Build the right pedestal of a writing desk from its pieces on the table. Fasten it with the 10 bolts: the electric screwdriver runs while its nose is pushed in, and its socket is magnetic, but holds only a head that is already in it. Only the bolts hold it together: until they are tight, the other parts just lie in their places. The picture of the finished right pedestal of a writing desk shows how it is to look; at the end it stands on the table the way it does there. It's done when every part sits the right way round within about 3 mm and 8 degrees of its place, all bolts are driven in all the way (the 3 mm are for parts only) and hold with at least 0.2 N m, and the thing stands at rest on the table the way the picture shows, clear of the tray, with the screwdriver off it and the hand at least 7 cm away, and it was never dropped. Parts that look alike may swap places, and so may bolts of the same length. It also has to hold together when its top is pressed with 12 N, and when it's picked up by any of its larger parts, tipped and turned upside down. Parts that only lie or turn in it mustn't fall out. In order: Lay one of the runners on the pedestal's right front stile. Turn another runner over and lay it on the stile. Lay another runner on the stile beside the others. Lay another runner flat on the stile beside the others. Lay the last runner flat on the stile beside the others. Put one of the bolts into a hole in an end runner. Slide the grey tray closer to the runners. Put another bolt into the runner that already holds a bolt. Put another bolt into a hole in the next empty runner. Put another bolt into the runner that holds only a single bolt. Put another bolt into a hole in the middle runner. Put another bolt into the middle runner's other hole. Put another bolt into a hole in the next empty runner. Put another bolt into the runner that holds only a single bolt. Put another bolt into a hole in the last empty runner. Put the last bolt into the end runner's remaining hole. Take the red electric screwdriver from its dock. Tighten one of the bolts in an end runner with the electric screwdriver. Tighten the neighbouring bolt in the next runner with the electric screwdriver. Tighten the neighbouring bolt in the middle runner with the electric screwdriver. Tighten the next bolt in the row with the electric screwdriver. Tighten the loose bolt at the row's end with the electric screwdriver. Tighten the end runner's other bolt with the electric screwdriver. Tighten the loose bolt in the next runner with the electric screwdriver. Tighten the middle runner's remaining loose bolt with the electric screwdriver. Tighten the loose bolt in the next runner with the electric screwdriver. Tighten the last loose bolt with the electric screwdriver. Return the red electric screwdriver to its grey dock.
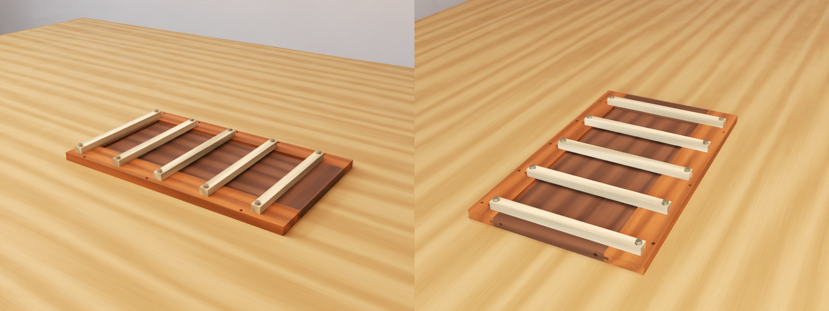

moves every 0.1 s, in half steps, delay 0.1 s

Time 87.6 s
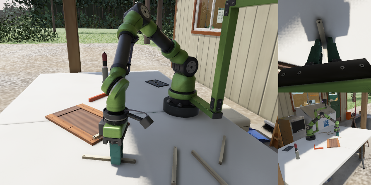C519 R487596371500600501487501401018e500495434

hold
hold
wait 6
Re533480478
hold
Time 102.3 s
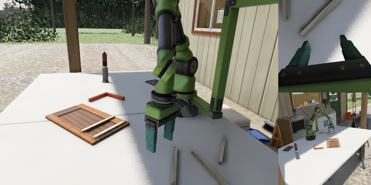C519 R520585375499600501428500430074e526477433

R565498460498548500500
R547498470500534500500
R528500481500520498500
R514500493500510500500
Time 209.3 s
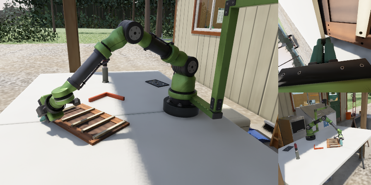C519 R405592431439562549548579461009e494507429

R502500498
R505496497
R507490495
R510486492
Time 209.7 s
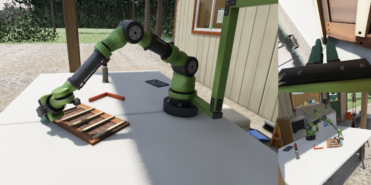C519 R405592431439562549548579461014e494506429

R512486490
R512488492
R507490495
R502492498
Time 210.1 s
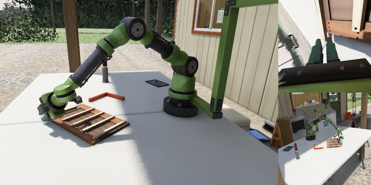C519 R407589429439562549548579461014e496504428

R504492503497500495512
R506492511492500488500
R509494524483500480500
R519498536474500468500
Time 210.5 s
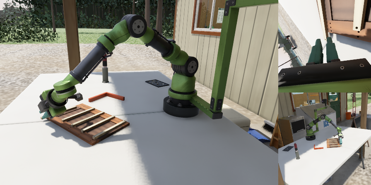C519 R408587430441566547551575459014e496501431

R526500546468500457500
R530504553463500452500
R530508555459502449500
R530512555459500449500
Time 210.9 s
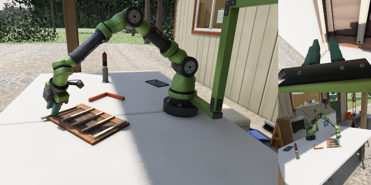C519 R413587439464588530569547445026e493494450

R527512548464500456500
R523510537470500466500
R516508524478500475500
R509508514489500486500
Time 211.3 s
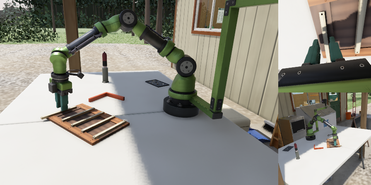C519 R419590449494600505578508438026e489498468

R505506507
hold
hold
hold
hold
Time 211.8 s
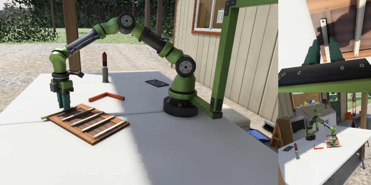C519 R421591451501600500578500437026e488500471

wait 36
R500500500500500500492
R500502498500504500500
R503504496500506500500
R503504496500506500500
R501504496500506500500
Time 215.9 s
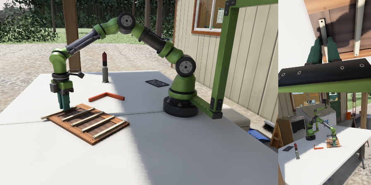C519 R421591451501600500576500435018e488500471

R500508498
R500510500
R502512500
R500512500
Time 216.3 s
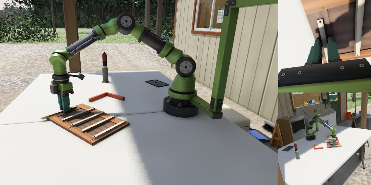C519 R421593450501600500575500434018e487501471

R500510500
R500500500
hold
hold
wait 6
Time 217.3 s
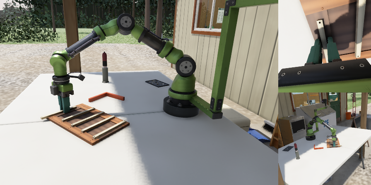C519 R421594450501600500575500434018e487501471

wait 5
R500498500
R500496500500500500482
hold
hold
hold
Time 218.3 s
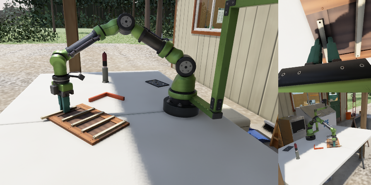C519 R421593450501600500575500434011e487501471

hold
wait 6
Re503496486
hold
hold
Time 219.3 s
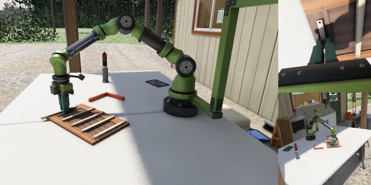C519 R421593450501600500575500434010e487500470

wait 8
R500496500
R500490500
R500480500500504500500
R498472498500508500500
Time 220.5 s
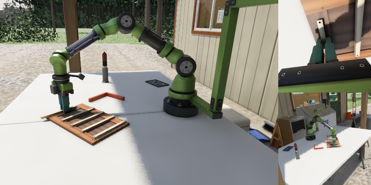C519 R421592450501600500575500434010e488500469

R498474498500522500500
R500480498500538500500
R502488498500556500500
R503496496500570500500
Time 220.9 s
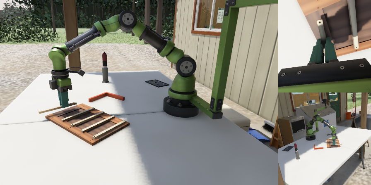C519 R421587450500600500563500422010e489497468

R503502496500578500500
R502502498500582500500
R500502498500582500500
R500502498500582500500
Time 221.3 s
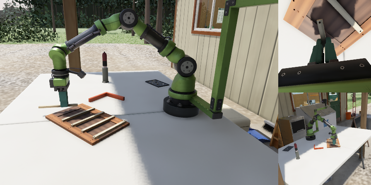C519 R421587449500600500512500401010e490496464

R503502496500582500500
R503502496500582500500
R500502498500582500500
R500502498500582500500
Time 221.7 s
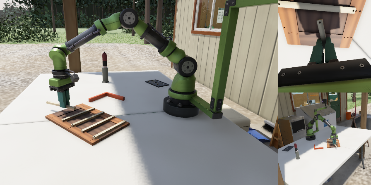C519 R422587448500600500453500412010e491496460

R501502496500582500500
R503502496500584500500
R503502496500584500500
R501500496500582500500
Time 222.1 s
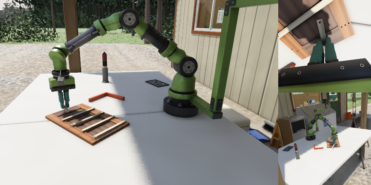C519 R422588448500600500410500455010e491496455

R501502496500582500500e503500484
R502502498500582500500
R502504498500580500500
R503506496500576500500
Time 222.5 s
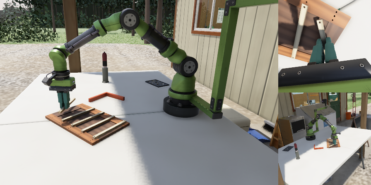C519 R422588447500600500401500515010e492496451

R503510496500562500500
R500514498500546500500
R500514500500528500500
R500512498500512500500
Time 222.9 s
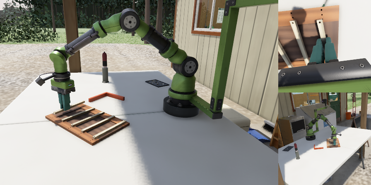C519 R423590447500600500419500558010e492497447

hold
R500502500
R500500500500500500500
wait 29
R498504500
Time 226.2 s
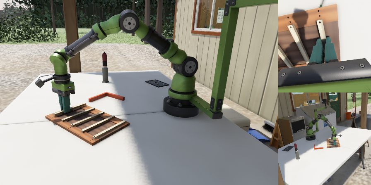C519 R423592447500600500422500563010e492498447

R498506500
R500508500
R500510500
R500510500
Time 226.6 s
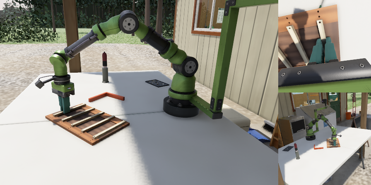C519 R423593447500600500422500562010e491499447

R500510500
R500514500
R500500500
hold
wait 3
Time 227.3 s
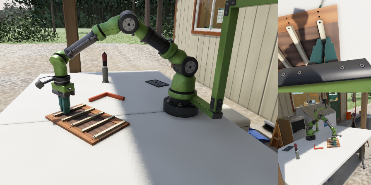C519 R423593447500600500422500563010e491499447

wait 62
R500500500500500500514
R500500500500500500510
hold
hold
hold
R500496500
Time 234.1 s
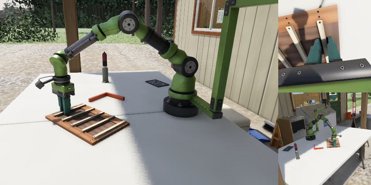C519 R423593447500600500422500563020e491499447

R500490500
R500480502
R501474506500498500540
R508472522498496500540
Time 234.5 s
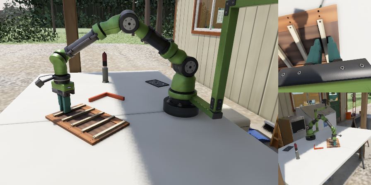C519 R423591447500600500422500563020e492498447

R518476542498492500540
R528484563498488500540
R535494578498484498540
R537500589498482498540
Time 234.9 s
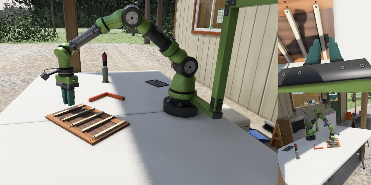C519 R426586455500600499419501558031e495492451

R539502593498482498540
R538500595498482500535
R541500594496480497500
R543500594496480497500
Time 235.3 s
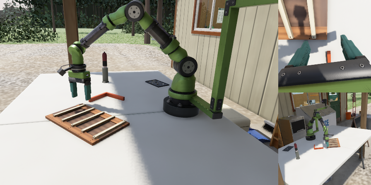C519 R434586475502600497411503546084e498487462

R545498592496482499500
R549498591498480500500
R556498589498480498500
R564498586496478497500
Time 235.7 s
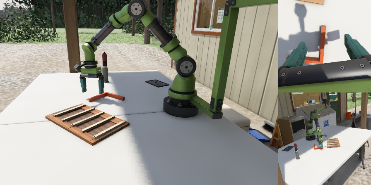C519 R444586494503600494406505533094e501484472

R570498581496478499500
R570498579496478499500
R568498579496478499500
R570500577496478499500
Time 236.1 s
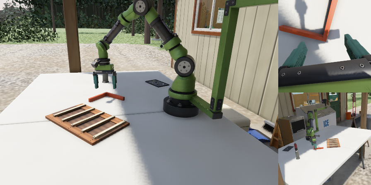C519 R458585512505600492402506517094e507482482

R573502576496478499500
R575502574496478499500
R578500570496478499500
R578500568496476499500
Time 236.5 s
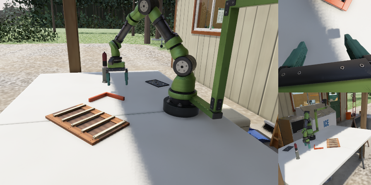C519 R474586529506599490400506500094e513481490

R578498568496476499500
R576500570496476499500e512508531
R574502568496476501500e497514524
R577502562494476501500e492518521
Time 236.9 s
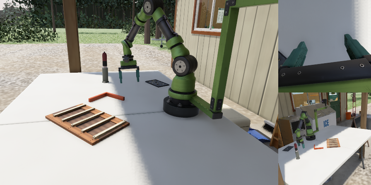C519 R491585543508599488402506482094e518481498

R582500559494476501500e491518523
R587502556496476501500e493520523
R590502552496476501500e495522527
R590502550496478499500e494526531
